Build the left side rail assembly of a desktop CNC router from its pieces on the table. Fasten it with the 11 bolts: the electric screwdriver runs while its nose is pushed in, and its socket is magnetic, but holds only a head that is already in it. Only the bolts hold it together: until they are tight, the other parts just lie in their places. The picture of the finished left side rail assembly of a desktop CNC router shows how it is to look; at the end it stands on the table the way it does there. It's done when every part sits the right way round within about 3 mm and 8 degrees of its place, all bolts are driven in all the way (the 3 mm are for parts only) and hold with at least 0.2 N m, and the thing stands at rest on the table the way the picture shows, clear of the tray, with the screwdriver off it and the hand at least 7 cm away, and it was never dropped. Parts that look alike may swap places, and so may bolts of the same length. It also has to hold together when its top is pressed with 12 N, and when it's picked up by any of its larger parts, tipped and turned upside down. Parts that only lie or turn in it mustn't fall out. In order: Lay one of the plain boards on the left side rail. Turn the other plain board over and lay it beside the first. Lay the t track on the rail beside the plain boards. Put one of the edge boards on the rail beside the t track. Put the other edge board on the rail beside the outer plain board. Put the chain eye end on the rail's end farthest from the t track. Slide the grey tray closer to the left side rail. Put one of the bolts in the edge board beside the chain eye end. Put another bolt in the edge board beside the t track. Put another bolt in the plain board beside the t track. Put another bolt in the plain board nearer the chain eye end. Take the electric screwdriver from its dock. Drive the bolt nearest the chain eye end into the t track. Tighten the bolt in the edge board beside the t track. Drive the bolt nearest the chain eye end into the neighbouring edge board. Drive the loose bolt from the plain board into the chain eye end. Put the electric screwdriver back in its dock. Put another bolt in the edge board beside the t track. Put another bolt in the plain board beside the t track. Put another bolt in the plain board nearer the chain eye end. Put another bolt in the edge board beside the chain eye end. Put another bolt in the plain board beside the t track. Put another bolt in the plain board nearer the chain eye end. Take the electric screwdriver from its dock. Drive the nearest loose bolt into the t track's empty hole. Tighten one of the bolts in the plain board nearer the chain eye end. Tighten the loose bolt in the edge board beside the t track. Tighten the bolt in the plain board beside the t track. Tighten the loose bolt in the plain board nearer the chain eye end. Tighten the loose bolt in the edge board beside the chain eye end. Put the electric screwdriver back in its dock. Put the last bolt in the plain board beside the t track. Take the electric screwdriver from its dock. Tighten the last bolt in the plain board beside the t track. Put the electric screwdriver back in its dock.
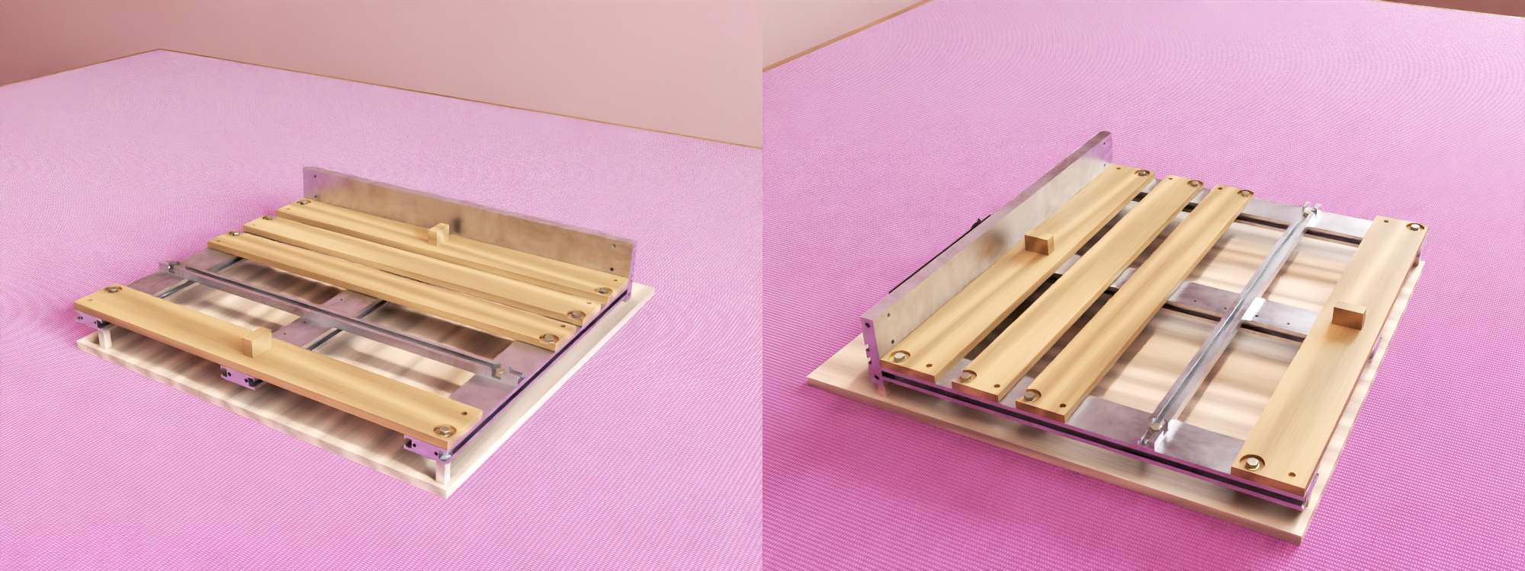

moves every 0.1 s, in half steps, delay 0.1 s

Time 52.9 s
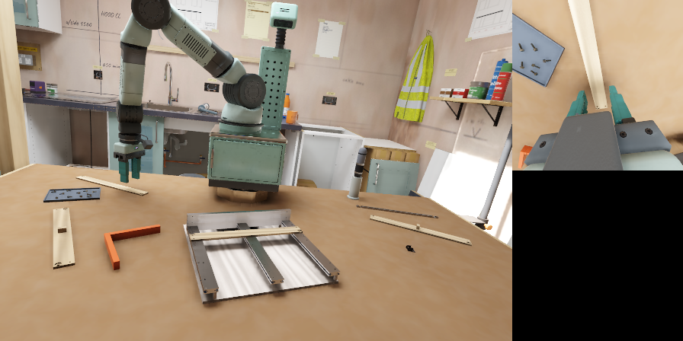C516 R397590494500600500534500594043e423456472

R477528507
R490526503
hold
R499504498
hold
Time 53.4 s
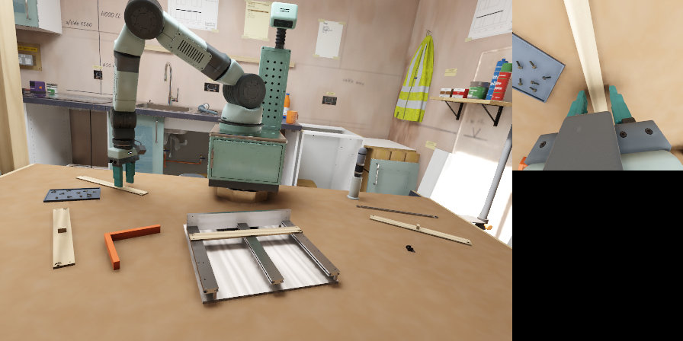C516 R393596495500600500533500594043e418463473

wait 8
R500502500
R500506500
R500508500
R498510501
R498512499
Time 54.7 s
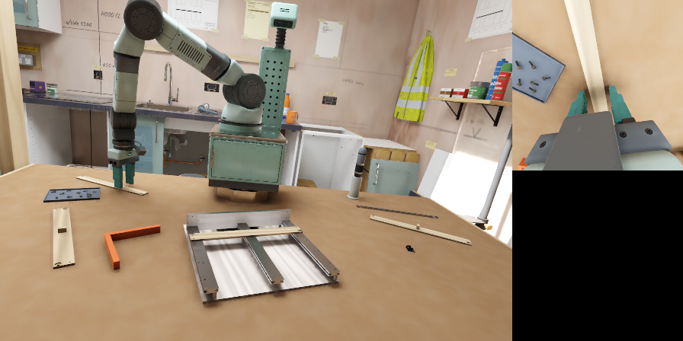C516 R393597495500600500533500594043e418463473

R499512498
R501510498
R502506499
R500502500
hold
